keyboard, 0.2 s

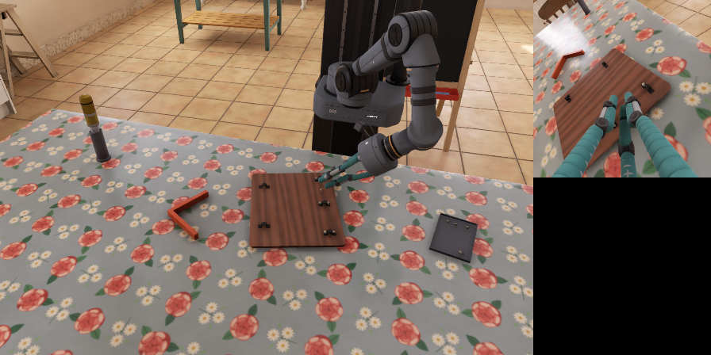R 161 707 920, -72 66 23, 16 -17 97, 18. Base. Camera 766, -1 60 80, 100 1 0

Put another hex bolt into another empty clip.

> a2 f1 w1 k11 e10 l2
